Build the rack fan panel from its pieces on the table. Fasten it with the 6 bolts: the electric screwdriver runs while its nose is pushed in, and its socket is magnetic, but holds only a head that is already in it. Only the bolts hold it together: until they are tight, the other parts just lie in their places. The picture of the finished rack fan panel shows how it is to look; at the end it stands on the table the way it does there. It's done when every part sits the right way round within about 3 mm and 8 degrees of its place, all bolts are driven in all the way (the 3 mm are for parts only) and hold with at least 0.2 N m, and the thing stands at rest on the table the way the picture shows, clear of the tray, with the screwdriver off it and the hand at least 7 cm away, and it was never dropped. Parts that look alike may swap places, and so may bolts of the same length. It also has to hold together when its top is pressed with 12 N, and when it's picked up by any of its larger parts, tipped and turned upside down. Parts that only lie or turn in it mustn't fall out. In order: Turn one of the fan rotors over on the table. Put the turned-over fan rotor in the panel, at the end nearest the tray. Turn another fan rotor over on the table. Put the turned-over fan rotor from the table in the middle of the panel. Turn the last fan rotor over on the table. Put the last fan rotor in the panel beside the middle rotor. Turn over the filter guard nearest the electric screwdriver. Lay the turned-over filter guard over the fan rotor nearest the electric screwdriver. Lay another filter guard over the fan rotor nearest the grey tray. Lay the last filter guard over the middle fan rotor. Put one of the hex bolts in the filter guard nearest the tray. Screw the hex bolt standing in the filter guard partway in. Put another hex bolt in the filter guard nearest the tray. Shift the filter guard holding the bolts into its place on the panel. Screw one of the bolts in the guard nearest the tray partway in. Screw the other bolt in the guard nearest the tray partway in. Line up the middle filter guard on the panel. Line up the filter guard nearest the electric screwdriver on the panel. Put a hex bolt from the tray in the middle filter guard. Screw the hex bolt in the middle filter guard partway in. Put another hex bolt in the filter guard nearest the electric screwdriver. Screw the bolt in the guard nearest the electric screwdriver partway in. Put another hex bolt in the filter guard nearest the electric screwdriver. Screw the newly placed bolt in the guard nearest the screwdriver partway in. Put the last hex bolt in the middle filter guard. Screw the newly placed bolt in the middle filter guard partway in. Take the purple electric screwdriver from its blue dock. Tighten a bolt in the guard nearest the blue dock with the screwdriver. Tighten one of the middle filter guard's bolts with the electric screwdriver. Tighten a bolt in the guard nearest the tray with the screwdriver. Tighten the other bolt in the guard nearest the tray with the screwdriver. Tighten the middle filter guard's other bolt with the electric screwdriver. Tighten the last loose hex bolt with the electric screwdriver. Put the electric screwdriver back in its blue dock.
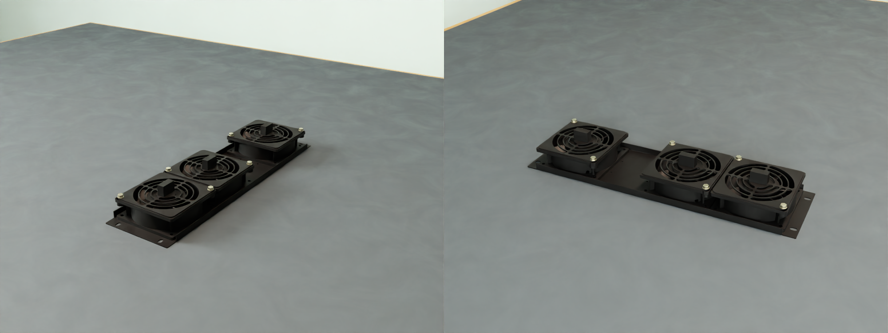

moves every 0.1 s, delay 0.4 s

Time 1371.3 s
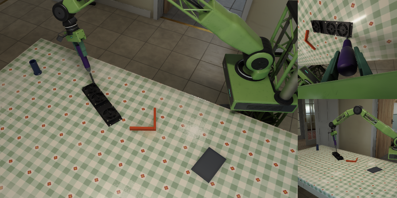C551 R413727505522592469425536555038e501615513

R498495502
hold
R500498501
hold
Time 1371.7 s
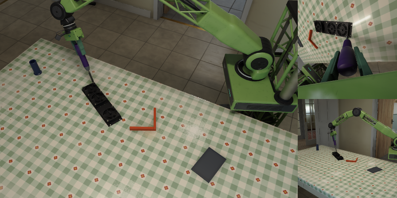C551 R411729509526589462426543552038e497622517

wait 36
R500497500
R500489500501500500500
R503481498503501501500
R514478487508501503500
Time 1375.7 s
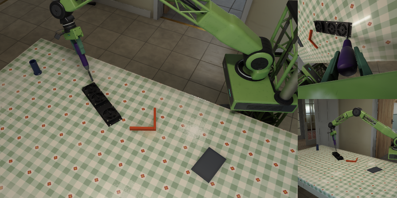C551 R410728509526589462426543552038e497622518

R525479474512502505500
R532481466514501508500
R534484465514501509500
R534487465513500509500
